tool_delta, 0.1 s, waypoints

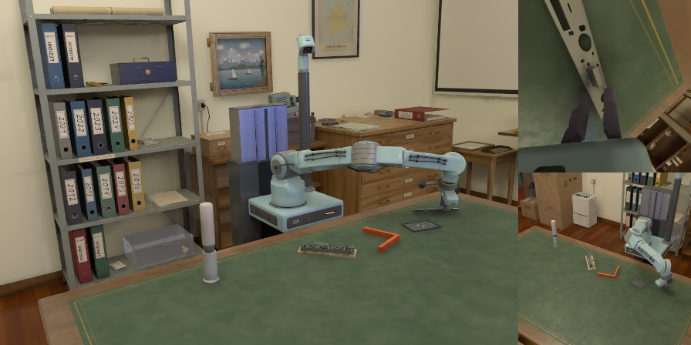R 700 574 1695, 2 93 38, 5 -38 92, 21. Base. Camera 608, -1 24 97, 100 4 0

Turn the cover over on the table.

R500495507507501500499 B500501500
